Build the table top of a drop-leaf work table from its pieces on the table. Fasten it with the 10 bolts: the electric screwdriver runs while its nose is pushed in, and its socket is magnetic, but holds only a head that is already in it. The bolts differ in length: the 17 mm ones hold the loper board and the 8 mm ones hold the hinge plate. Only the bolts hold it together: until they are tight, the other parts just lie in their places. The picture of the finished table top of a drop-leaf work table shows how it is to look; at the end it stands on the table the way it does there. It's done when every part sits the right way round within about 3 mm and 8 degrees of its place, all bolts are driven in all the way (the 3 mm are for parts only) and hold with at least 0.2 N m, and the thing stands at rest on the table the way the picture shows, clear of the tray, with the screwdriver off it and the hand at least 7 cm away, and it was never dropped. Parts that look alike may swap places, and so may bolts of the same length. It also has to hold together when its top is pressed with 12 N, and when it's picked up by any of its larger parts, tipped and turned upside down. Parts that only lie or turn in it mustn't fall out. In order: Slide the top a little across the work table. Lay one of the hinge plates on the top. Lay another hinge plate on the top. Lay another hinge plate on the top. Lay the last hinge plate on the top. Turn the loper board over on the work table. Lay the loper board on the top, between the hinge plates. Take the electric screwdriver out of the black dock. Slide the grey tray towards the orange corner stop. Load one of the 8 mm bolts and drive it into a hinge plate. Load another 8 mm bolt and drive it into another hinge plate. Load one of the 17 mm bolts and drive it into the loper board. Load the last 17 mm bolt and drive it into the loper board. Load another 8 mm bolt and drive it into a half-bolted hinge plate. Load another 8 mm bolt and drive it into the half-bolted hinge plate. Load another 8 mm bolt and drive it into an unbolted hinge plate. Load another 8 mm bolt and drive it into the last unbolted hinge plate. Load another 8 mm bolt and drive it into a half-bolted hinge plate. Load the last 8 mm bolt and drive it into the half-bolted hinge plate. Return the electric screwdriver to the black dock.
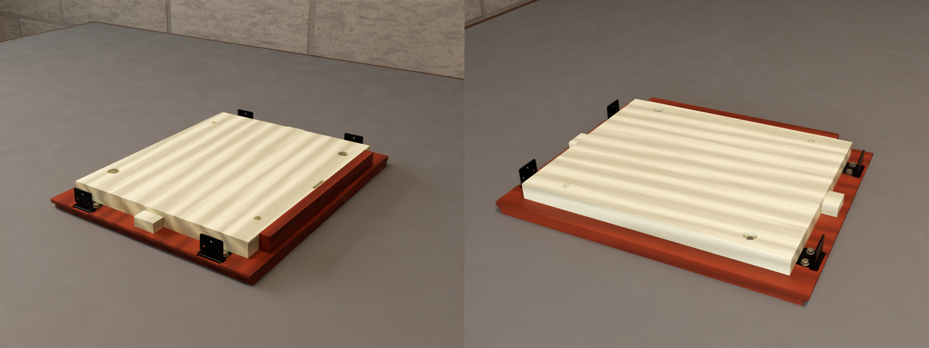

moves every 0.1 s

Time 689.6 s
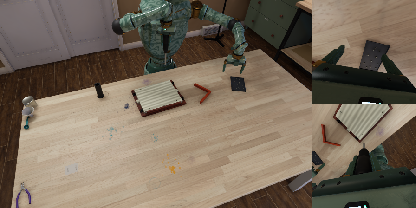C548 R516679531501600500402501521033e447649535 L636742541499600499599501484110e644689612

B520508500
B520508500
B519508500
B517507500
B514506500
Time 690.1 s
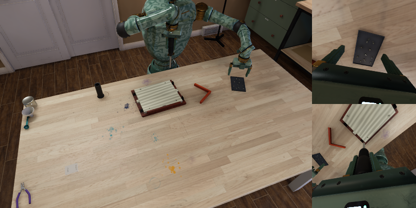C548 R523679522501600501402500521033e454649527 L644743532499600500599501484110e651689604

B511504500
B508503500
hold
hold
hold
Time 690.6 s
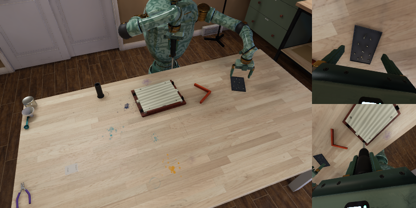C548 R525679519501600501402500521033e457649524 L646743529499600500599501484110e653689601

hold
hold
hold
hold
hold
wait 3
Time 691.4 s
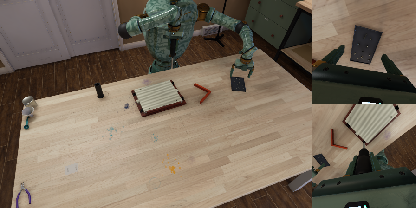C548 R525679520501600501402501521033e457649524 L646742529499600500599501484110e653689601

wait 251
L500502500
L500506499
L500512497
L500518494
L501520494
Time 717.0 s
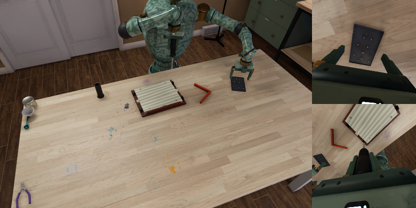C548 R525679520501600501402501521033e457649524 L646748528499600500599501484110e652692600

L500517497
L500513499499501500500
L500510500
L499509501
L500508501
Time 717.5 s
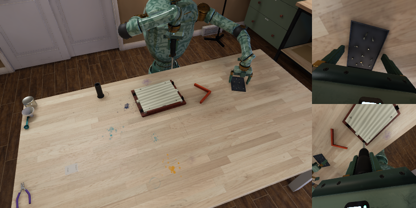C548 R525679520501600501402501521033e457649524 L646755527499600499599501483110e651695599

L500506500
L499504500
hold
L500500501
L500499501500500500460
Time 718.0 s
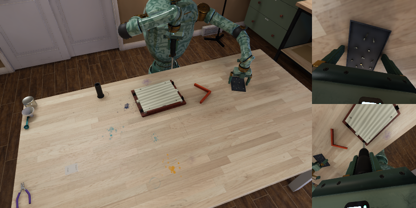C548 R525679520501600501402501521033e457649524 L646757527499600499599501483110e650696599

L500499500500500500460
L500499500500500500460
L500499500500500500490
L500499500500500500490
L500499500500500500490
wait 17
L499499500
L497499501
L493499502
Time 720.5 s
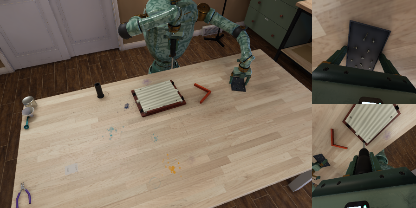C548 R525679519501600501402500521033e457649524 L646757527499600499599501483096e650696599

L488498503
L483498505
L479497505
L475497506
L471497507
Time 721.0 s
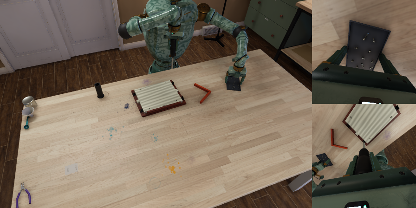C548 R525679519501600501402500521033e457649524 L637757529500600499598500483096e651697600

L472497507
L472498507
L472498507
L471497508
L472498508
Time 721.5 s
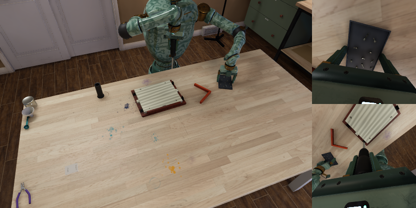C548 R525679519501600501402500521033e457649524 L623757533500600499599500483096e650697599

L475498507
L480498506
L483498505
L487498503
L491499502
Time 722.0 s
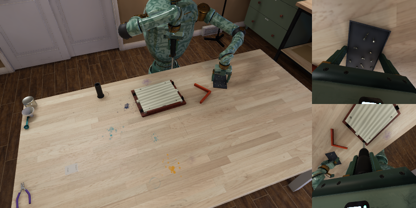C548 R525679519501600501402500521033e457649524 L615757535500600499598500483096e649698598

hold
L496499501
hold
hold
hold
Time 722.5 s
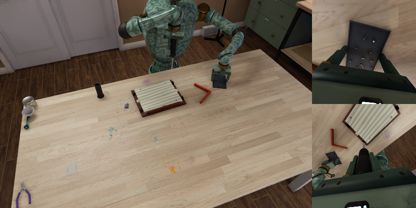C548 R525679520501600501402500521033e457649524 L614757535500600499599500483096e649698598

hold
hold
hold
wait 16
L498499501500500501514
hold
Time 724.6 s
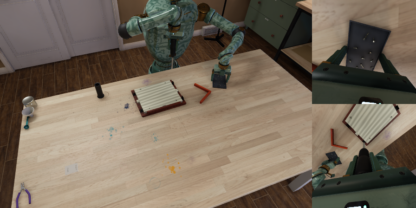C548 R525679519501600501402500521033e457649524 L614757535500600499599500483104e649698598

hold
L501500500
L501499500
L500497501
L500493501
